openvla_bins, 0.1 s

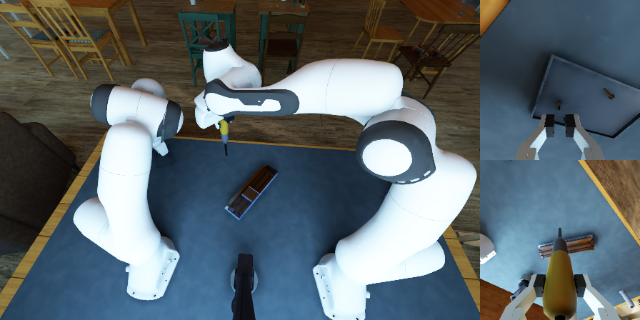R -63 -144 784, 0 59 81, 79 -50 36, 34. L -455 -59 1122, 0 59 81, 75 54 -39, 13. Camera 904, 0 -59 -81

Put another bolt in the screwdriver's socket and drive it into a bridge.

128 128 128 128 128 128 0 128 129 130 128 128 128 25
